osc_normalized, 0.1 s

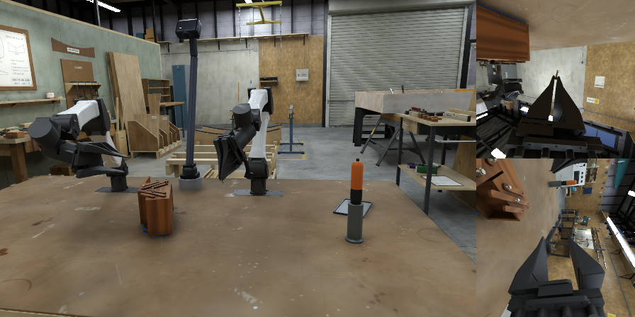R 500 -26 221, 3 97 -26, -13 26 96, 40. L 388 232 157, 81 -41 -43, 51 84 17, 6. Camera 1331 450 419, -96 -17 -21, -17 99 -3

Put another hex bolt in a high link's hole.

[0.000, 0.000, 0.000, 0.000, 0.000, 0.000, -0.07, 0.053, -0.130, 0.018, -0.069, -0.039, -0.067, 1.00]
